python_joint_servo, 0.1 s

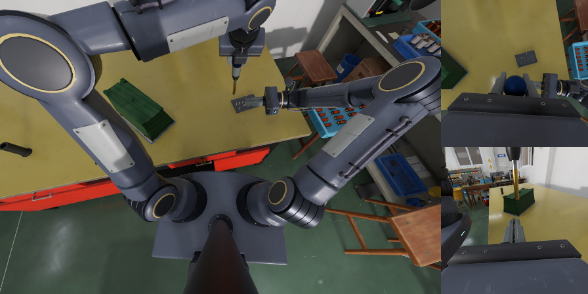R joints 21 40 7 102 57 74 39, 453 -91 970, 0 99 -15, 100 0 0, 2. L joints -27 29 29 82 -50 77 64, 473 -29 1141, 47 2 -88, 4 -100 0, 36. Torso joints 481. Base. Camera 31 2 1470, 39 2 -92, 5 -100 0
right.servo_j([0.366, 0.699, 0.119, 1.786, 0.994, 1.285, 0.687])
right.gripper.move(0.002)
left.servo_j([-0.468, 0.499, 0.512, 1.424, -0.867, 1.348, 1.109])
left.gripper.move(0.036)
torso.move(0.481)
base.move(0.000, 0.000, 0.000)

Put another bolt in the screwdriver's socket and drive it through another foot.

right.gripper.move(0.000)
left.servo_j([-0.544, 0.555, 0.511, 1.384, -0.889, 1.368, 1.148])
left.gripper.move(0.000)
